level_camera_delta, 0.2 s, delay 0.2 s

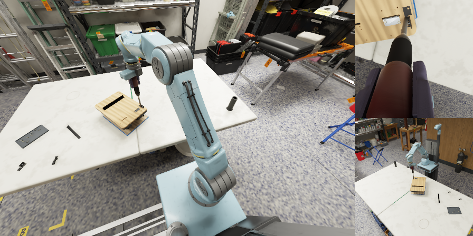R -225 400 574, -3 100 -6, 59 6 81, 34. Base. Camera 673, 0 78 62, 100 0 0

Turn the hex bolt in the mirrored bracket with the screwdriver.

R500500500500500500490
